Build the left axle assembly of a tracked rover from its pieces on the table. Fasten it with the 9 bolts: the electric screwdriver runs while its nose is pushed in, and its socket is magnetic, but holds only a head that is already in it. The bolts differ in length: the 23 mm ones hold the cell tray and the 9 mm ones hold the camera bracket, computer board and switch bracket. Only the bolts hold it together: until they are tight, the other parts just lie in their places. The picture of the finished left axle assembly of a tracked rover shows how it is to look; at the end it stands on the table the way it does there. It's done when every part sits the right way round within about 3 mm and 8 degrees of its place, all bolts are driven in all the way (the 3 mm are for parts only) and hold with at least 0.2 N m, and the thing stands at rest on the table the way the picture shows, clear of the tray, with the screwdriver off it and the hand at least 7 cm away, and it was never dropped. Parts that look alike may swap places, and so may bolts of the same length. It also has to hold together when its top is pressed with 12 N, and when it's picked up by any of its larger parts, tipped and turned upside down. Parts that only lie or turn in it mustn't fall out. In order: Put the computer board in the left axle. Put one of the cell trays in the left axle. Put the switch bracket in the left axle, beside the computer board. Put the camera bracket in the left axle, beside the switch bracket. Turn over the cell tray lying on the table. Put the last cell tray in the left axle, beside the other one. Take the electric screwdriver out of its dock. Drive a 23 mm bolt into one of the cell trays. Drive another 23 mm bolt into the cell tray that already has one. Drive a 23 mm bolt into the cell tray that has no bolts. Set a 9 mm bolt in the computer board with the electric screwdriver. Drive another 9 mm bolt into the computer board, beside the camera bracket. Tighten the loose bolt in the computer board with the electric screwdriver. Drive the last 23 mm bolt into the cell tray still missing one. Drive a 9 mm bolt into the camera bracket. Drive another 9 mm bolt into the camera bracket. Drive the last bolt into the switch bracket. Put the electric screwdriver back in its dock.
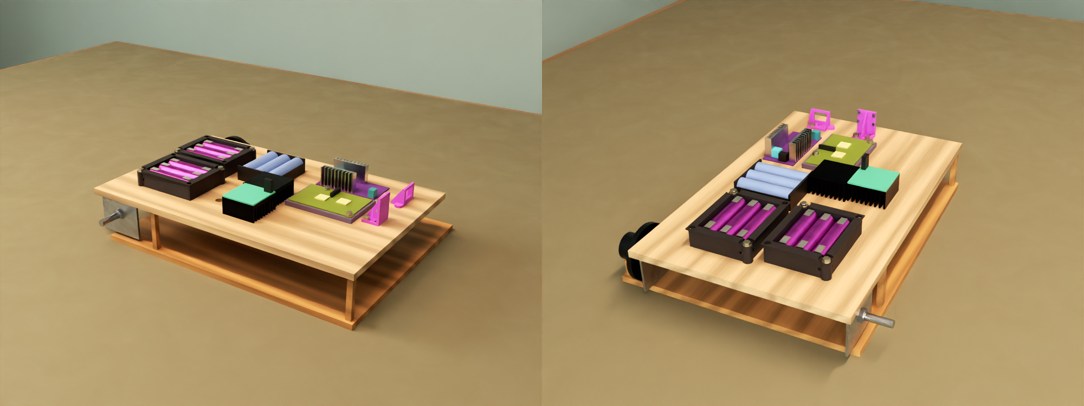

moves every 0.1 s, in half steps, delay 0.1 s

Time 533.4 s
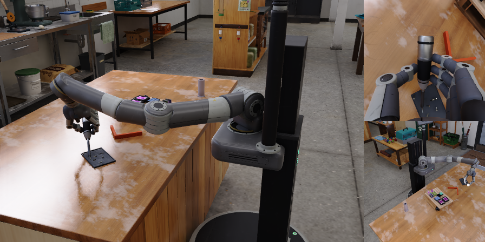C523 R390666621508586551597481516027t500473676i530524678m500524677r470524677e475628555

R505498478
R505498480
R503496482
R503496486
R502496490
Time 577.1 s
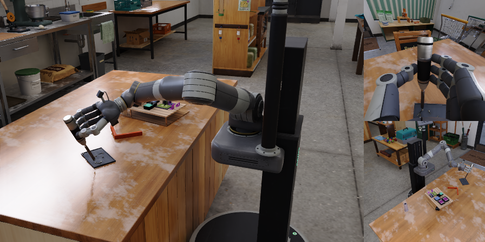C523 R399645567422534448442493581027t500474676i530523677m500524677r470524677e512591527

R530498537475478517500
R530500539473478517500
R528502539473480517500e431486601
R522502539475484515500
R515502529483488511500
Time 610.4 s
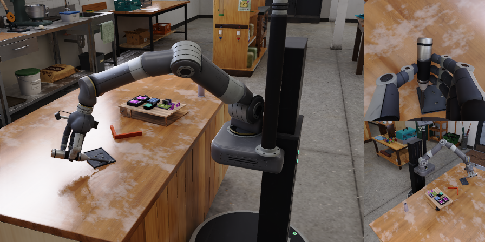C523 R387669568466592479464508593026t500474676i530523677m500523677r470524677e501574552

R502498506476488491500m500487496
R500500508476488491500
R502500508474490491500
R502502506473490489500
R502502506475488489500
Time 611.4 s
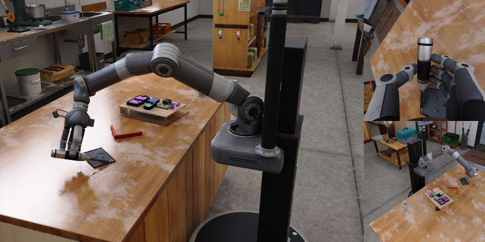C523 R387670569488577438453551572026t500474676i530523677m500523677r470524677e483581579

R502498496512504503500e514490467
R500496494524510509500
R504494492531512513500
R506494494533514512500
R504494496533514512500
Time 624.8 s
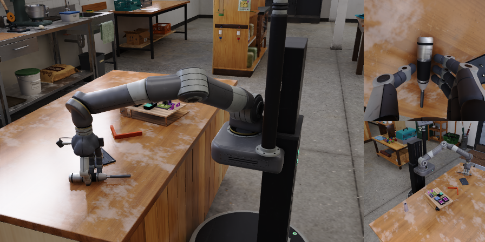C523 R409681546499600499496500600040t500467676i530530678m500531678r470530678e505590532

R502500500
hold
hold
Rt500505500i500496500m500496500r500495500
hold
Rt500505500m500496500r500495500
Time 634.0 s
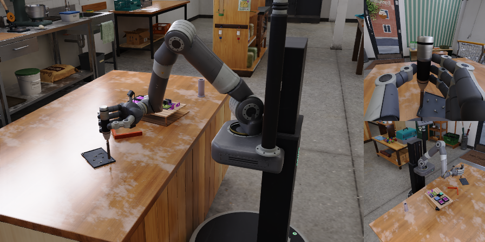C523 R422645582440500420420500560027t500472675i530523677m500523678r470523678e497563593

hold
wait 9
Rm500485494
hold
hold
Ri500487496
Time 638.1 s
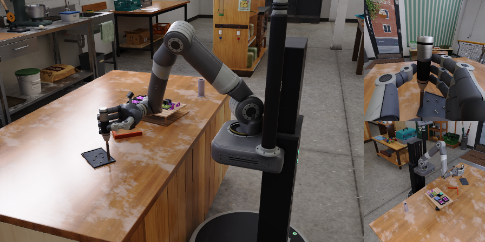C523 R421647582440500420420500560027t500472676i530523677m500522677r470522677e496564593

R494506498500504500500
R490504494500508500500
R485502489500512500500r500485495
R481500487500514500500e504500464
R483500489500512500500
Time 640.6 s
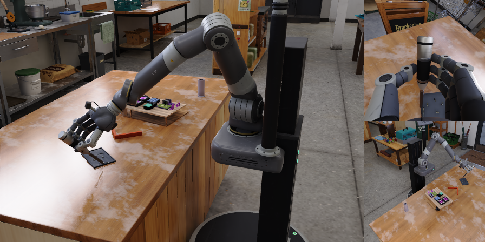C523 R397654558427564476455481587027t500472676i530523677m500522677r470522677e527553557

R484508495514516495500
R486508497512514495500e500532450
R484508497512518493500
R484510495514520493500e505574396
R482510497516522495500e503586396
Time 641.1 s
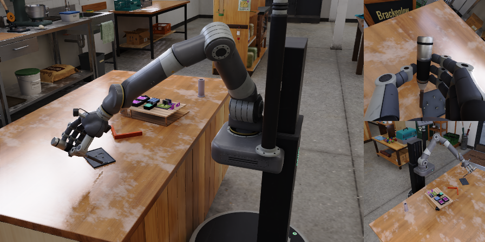C523 R392657557429571497468472590027t500472676i530523677m500522677r470522677e527561545

R480512501516526495500e497598404
R480514503518528493500e490606418
R478514505518530491500e479606435
R478514509518530491500e470598453
R484512511514524493500
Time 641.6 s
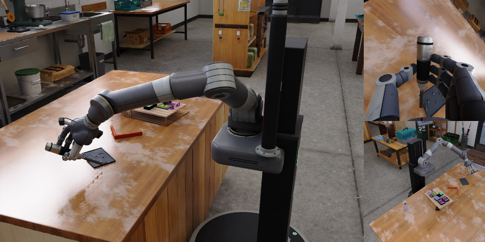C523 R387661557437574525487459590027t500472676i530523677m500522677r470522677e525587522

R490508508508516496500
R496500504504508498500
R500500502502502500500
hold
hold
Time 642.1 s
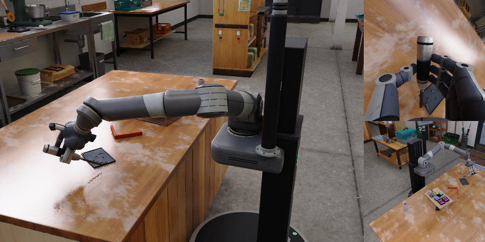C523 R385663559444574538498453588027t500472676i530523677m500522677r470522677e520599518

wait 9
Ri500487495
hold
hold
hold
hold
hold
hold
hold
hold
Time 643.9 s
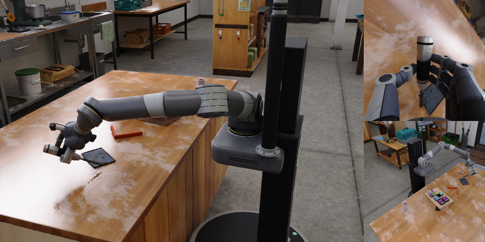C523 R385663559444574538498453588027t500472676i530522677m500522677r470522677e520599518

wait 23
R500498504500498500500
R501498512500496500500
R501498520500494500500
R503500524500492502500
R503504518500494502500
R504508510
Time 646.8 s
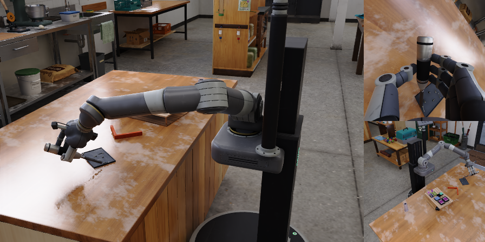C523 R385663563442573536494453588027t500472676i530522677m500522677r470522677e520595519

R504508504500498500500
R504504500
R506500502
R508500502
R510500504
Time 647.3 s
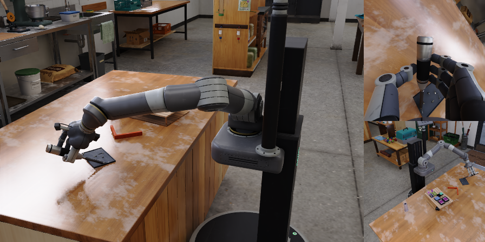C523 R385665564441573534492453588027t500472676i530522677m500522677r470522677e521594520

R510498506
R510498506
R510498504
R508498504
R508498508500502500500
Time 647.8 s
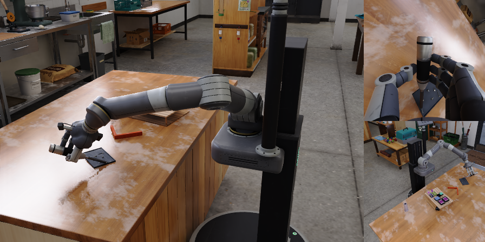C523 R388665565441573534492453588027t500472676i530522677m500522677r470522677e522592520

R508498510500504500500
R508498510
R504502506500502498500
R500504504502502496500
R494512498506500490500
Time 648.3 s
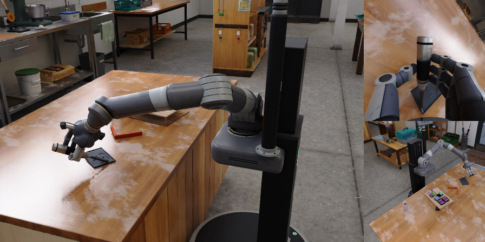C523 R390666567443574536494453588027t500472676i530522677m500522677r470522677e523592519

R492518494507500484500
R494516496505500486500
R502506500
R506498504492498496500
R504498506482494493500
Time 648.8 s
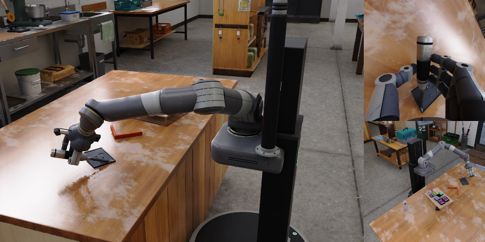C523 R388669567451578539488449585027t500472676i530522677m500522677r470522677e518596520

R502498510476490491500
R502498508476490491500
R504498506476490491500i500487496
R502498504474490491500
R502496506474490491500
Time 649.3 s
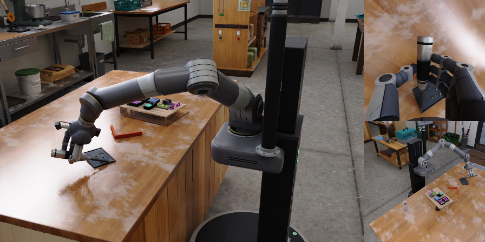C523 R388670567454587520478468592027t500472676i530522677m500522677r470522677e512582533

R502496506474490491500
R502498506474490491500
R502498506476490491500
R502498506476490491500
R502498506474488491500
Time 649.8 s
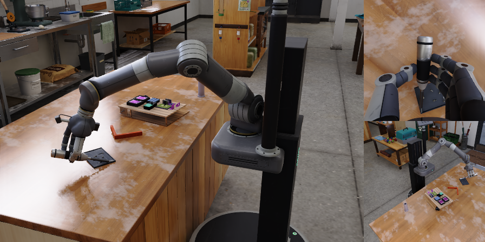C523 R388670568462592495468491594027t500472676i530523677m500522677r470522677e505572550

R502498506474488491500
R502498506474490491500
R502498506474490491500
R500500508474490491500
R500500506476490491500
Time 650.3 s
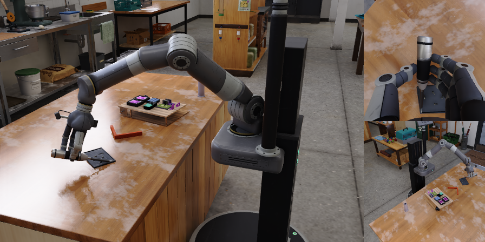C523 R388670569471591470459516590027t500472676i530523678m500522677r470522677e497571564

R500500506476490491500
R500500506474490491500
R500500506474488491500
R500500504474488491500r500486495
R502502504476490493500i500486495
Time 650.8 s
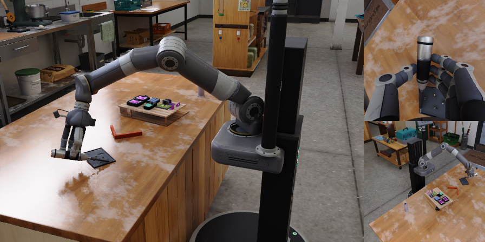C523 R387670569483584448453539579027t500472676i530523678m500522677r470522677e487576577

R500502506482494495500
R502500504
R502498498506502504500
R500496494518506507500
R500496494527510511500e533472442
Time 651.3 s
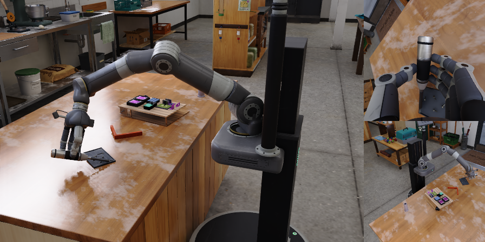C523 R387671569488579439451548573027t500472676i530523678m500522677r470522677e483579583

R502494494531514513500
R504492494533514514500
R504492496533514514500
R504494494533516512500
R504496494533516512500
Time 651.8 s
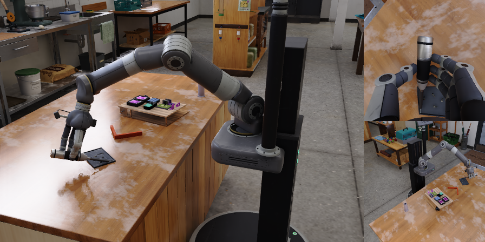C523 R387670569473590465457521588027t500472676i530523678m500522677r470522677e494572567

R506496494531512513500
R508496498527512511500
R508496498524512509500
R506498498524510509500
R506500496524510509500
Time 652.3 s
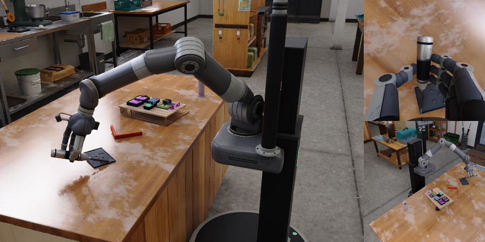C523 R388670568461592494467493594027t500472676i530523678m500522677r470522677e505571551

R506500496524512509500m500487496
R506500496524512509500
R506500496524510509500
R504500496524512509500
R506500498524512509500
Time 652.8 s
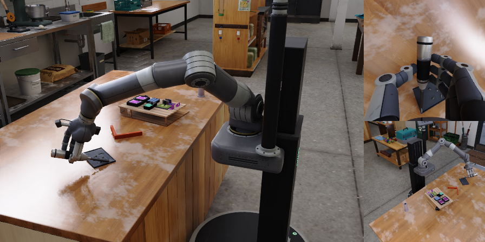C523 R388669568454587517477470593027t500472676i530522677m500522677r470522678e512579535

R506502496524510509500
R506500498522510509500
R504500498516508507500
hold
R500498502
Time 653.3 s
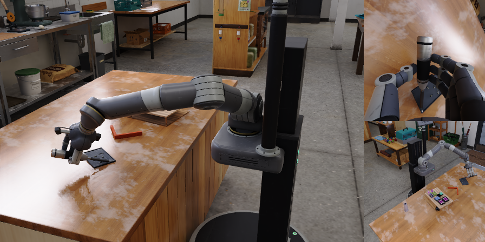C523 R389669567450578538488451586027t500472676i530522677m500522677r470522678e518594521

R496498500
R492494496
R490488496
R492480496
R496474494
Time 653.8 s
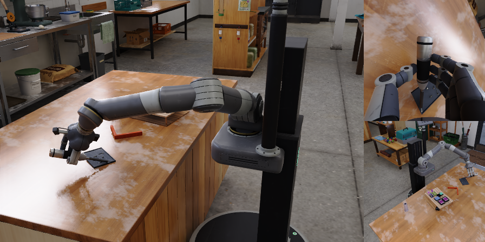C523 R387668566450578539489450586027t500472676i530522677m500522677r470522678e516595521

R503472486498500506500
R513476479495500512500
R519480475495500514500
R519482479497500514500e541498480
R513488487498500508500
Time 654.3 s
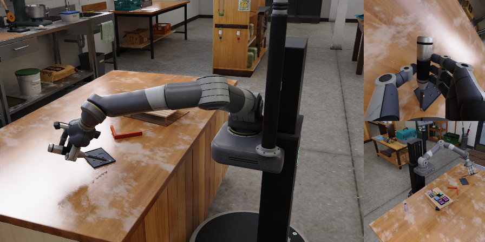C523 R388662562445575537492452587027t500472676i530522677m500522677r470522678e522593519

R508494496
hold
hold
hold
hold
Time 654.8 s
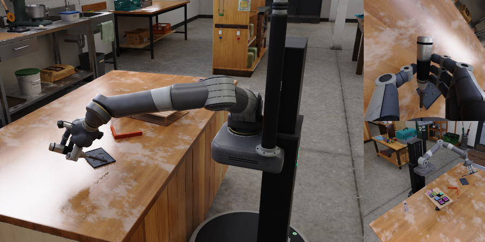C523 R390661560442573536494452588027t500472676i530522677m500522677r470522678e526593518

hold
hold
hold
hold
hold
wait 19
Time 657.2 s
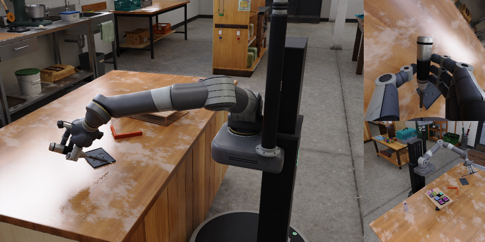C523 R390661560442573536494452588027t500472676i530522677m500522677r470522678e526593518

hold
hold
hold
hold
hold
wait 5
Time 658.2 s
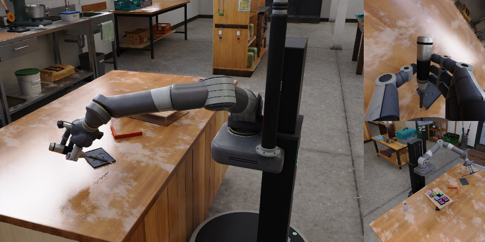C523 R390661560442573536494452588027t500472676i530522677m500522677r470522678e526593518

hold
hold
hold
hold
hold
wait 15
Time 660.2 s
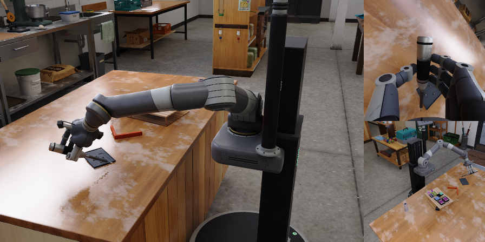C523 R390661560442573536494452588027t500472676i530522677m500522677r470522678e526593518

hold
hold
hold
hold
hold
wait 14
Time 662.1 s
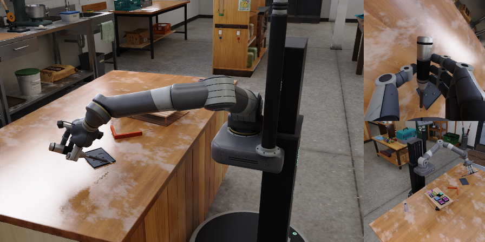C523 R390661560442573536494452588027t500472676i530522677m500522677r470522678e526593518

hold
R500496500
R502494500
R502486502
R502474504498500500500
R507466516496496502500
R514462535494490504500
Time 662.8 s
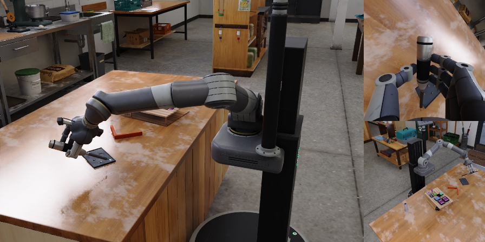C523 R390658561442573535494453588027t500472676i530522677m500522677r470522678e526591518

R520464551492486504500e520422545
R525470557490484504500
R525478559490484504500
R525478561490484504500
R523480561490486504500
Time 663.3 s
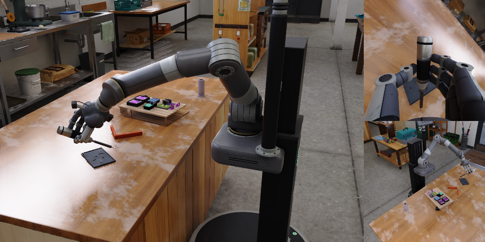C523 R396650575435573521484460590027t500472676i530522677m500522677r470522678e530569534

R523482557490486504500
R521482553492486502500
R518482549492488502500
R516484543492490502500
R516484541494492500500
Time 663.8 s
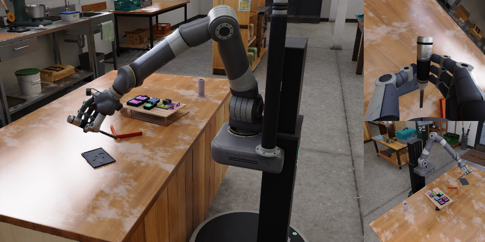C523 R401646589430571507473466590027t500472676i530522677m500522677r470522678e533547566

R516484539494492500500
R516486537492490502500
R514486541492490502500
R516486541494490502500
R516486537494490502500
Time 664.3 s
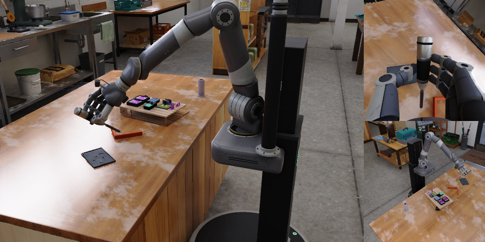C523 R405642600429570496466470589027t500472676i530522677m500522677r470522678e536541587

R516486539492492502500
R521484555490488504500
R528476577486482509500
R534470592483480511500
R539468598481478511500
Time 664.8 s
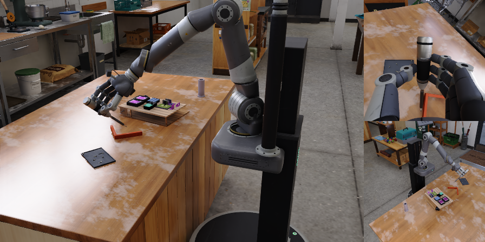C523 R411637616426565481457477587027t500472676i530522677m500522677r470522678e540540597

R539472596481478511500
R539476598481480511500
R539478598479482511500
R537478600479482511500
R535480604479482513500e425540566
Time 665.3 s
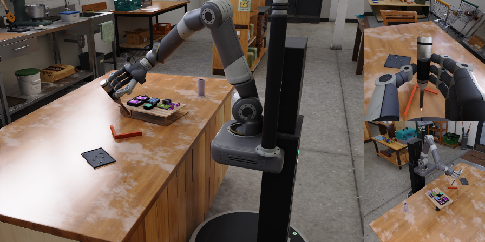C523 R421629642426551456443486581027t500472676i530522677m500522677r470522678e531543606

R533482607479484513500
R533482607479486511500
R533484607479488511500
R533486605481490513500
R535488604481490513500
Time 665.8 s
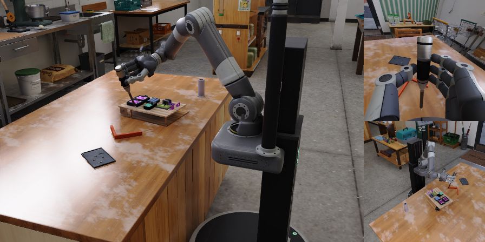C523 R430624670428532439434493575027t500472676i530522677m500522677r470522678e516555628

R535488604481492513500
R531486605481492513500
R527486605481492513500
R527490605481494513500
R525494599483496513500
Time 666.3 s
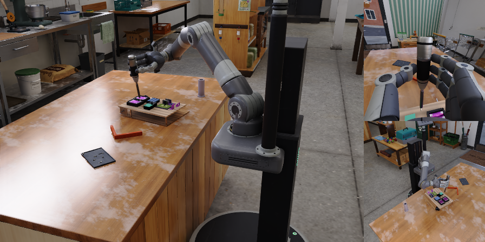C523 R439620699431512429428498569027t500472676i530522677m500522677r470522678e518573658

R520500589484496511500e540594590
R515506567486498509500
R512512541490500506500e526556543
R505514516
R500508502
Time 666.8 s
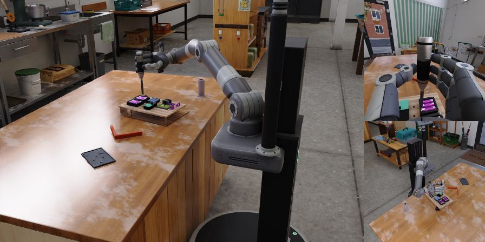C523 R444622718433499426426500567027t500472676i530522677m500522677r470522678e527596680

R500504498e506500502
hold
R500498500
hold
hold
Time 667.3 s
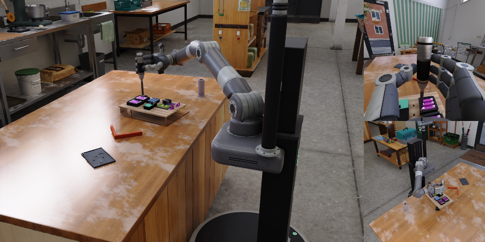C523 R444623718433499426426500567027t500472676i530522677m500522677r470522678e528597681

hold
hold
hold
hold
hold
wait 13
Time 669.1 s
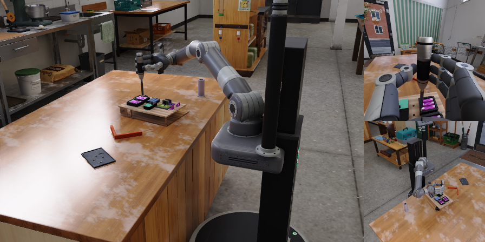C523 R444623718433499426426500567027t500472676i530522677m500522677r470522678e528597681

Rr500485495
hold
hold
hold
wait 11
R500500498
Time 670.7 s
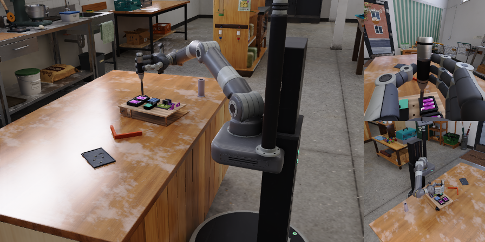C523 R444623718433499426426500567027t500472676i530522677m500522677r470522678e528597681

R500506496
R498512496e506502506
R498512498
R500510500
R502508498
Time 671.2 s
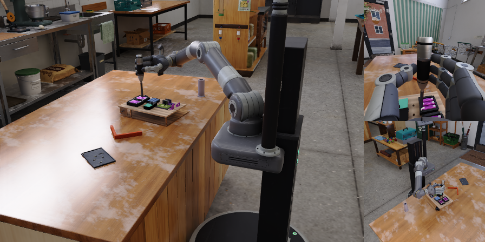C523 R443625717433499426426500567027t500472676i530522677m500522677r470522678e529598681

R502506498
hold
hold
hold
hold
hold
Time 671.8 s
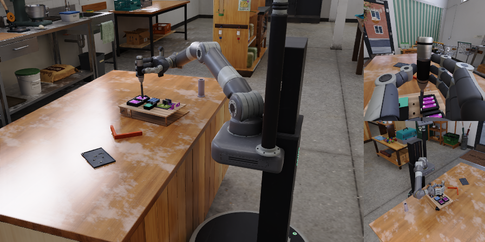C523 R443627717433499426426500567027t500472676i530522677m500522677r470522678e529598681

hold
hold
hold
hold
hold
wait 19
